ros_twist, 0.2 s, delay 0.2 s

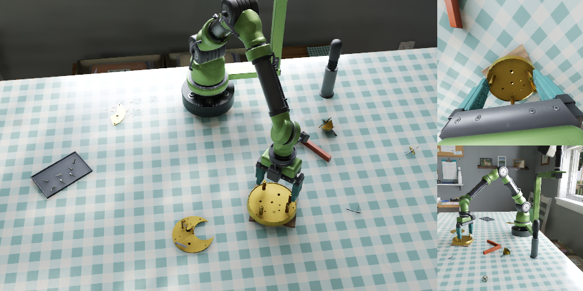R 418 146 821, 1 -1 -100, 62 78 0, 94. Camera 1229 -98 1974, -64 7 -76, 11 99 0

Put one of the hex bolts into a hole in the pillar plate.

twist: {linear: {x: -0.001, y: -0.001, z: 0.056}, angular: {x: 0.00, y: 0.00, z: 0.00}}
gripper: {position: 0.094}
